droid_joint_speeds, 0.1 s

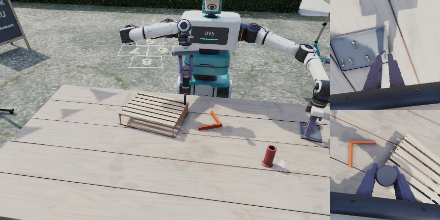R joints 96 38 -74 126 -95 96 -108, 408 -100 241, 34 10 -94, 27 -96 -1, 36. L joints 68 64 -73 66 -98 84 76, 492 524 35, 0 0 -100, 96 -27 0, 14. Torso joints 317. Base. Camera 1634 -20 875, -82 -13 -56, -15 99 0

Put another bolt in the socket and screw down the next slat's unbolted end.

[-0.03, 0.02, -0.02, 0.03, -0.03, -0.02, 0.01, 0.84, -0.06, -0.08, -0.01, -0.20, 0.00, -0.09, -0.13, 0.91, 0.000, 0.000, 0.000, 0.00]
